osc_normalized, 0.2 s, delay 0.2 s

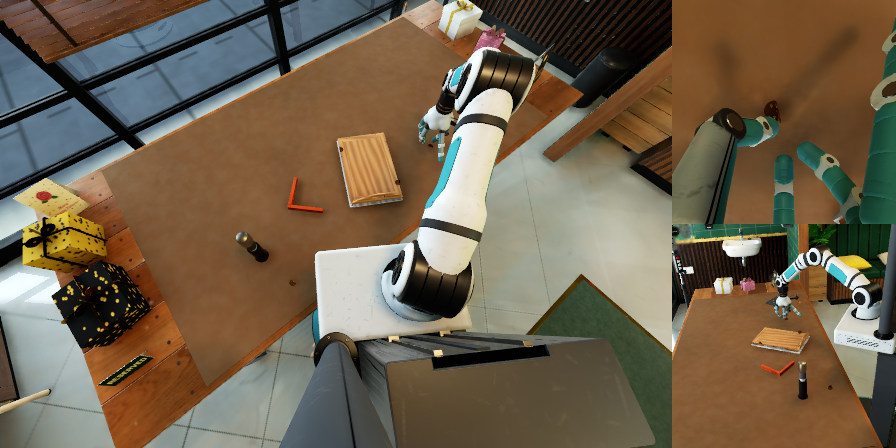R 663 -265 40, -1 1 -100, 18 98 0, 26, tips 0 -21 147, 112 -36 130, 12 17 146, -12 17 147, -111 -36 131. Base. Camera 0 180 836, 38 -4 -93, -10 -100 0

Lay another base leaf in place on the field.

[-0.005, -0.005, -0.006, 0.000, 0.002, -0.222, 0.67, 0.000, 0.000, 0.000, 0.000, 0.000, 0.000, 0.000, 0.000, 0.000, 0.000, 0.000, 0.000, 0.000, 0.000, 0.000, 0.000, 0.000, 0.000]
